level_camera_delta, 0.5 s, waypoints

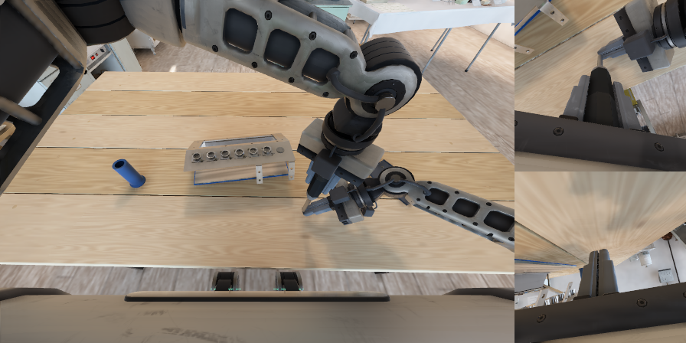R 138 455 186, -80 59 -7, 9 0 -100, 0. L 126 304 185, 0 100 0, 76 0 -65, 28. Base. Head 0 55. Camera 492, 0 82 57, 100 0 0

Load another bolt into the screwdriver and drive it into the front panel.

R500501500501500499514 L500498500499500500472 B500500500
